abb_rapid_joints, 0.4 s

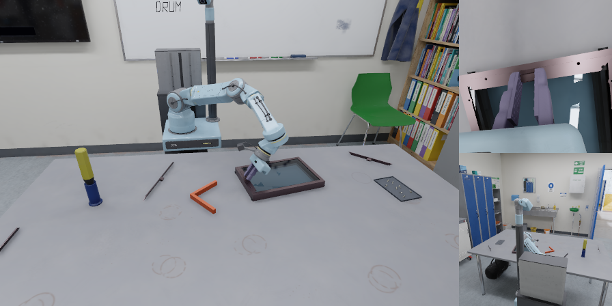R joints -52 70 -45 56 -17 88 -102, 642 276 807, 10 -56 -82, -98 -18 0, 16. Torso joints 430. Base. Camera 1561 88 1414, -87 11 -48, 12 99 0
MoveAbsJ [-51.6,69.9,-44.9,55.9,-17.3,88.1,-101.6], vmax, fine, tool0;
g_MoveTo 16.4;
Set_torso [430.2];
Set_base [0.0,0.0,0.0];

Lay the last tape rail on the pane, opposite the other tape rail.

MoveAbsJ [-51.5,70.0,-45.0,55.9,-17.3,88.4,-101.4], vmax, fine, tool0;
g_MoveTo 31.4;
